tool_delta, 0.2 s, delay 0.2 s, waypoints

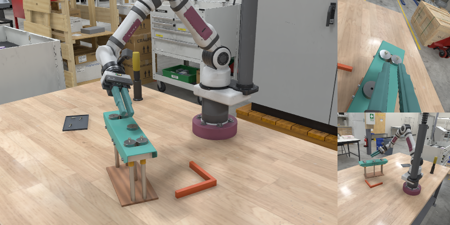R -119 367 952, 30 44 -84, -83 -32 -46, 12. Camera 600, -1 36 93, 100 2 0

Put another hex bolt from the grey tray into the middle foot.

R461510414505489446500
